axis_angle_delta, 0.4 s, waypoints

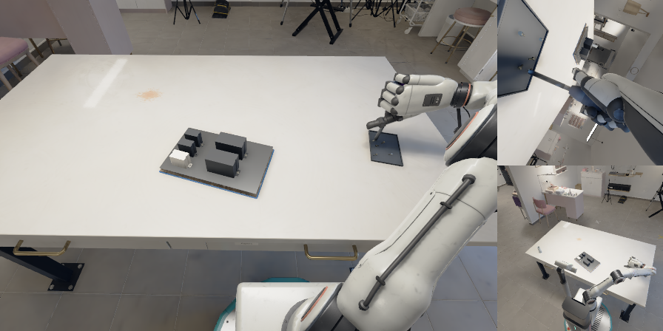R 694 -256 145, 88 37 -31, -39 92 0, 0, tips 93 135 113, 30 46 98, 8 46 82, -16 46 77, -41 59 63. Base. Head 0 50. Camera 18 155 592, 64 0 -77, 0 -100 0

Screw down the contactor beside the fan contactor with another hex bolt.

position: 1.2 -2.0 0.0; rotation: -0.02 0.01 -1.00 13.7; thumb: -0.2 0.0 0.1; index: 0.0 0.0 -0.5; middle: 0.0 0.3 0.0; ring: 0.0 0.2 -0.4; little: 0.0 0.0 0.0
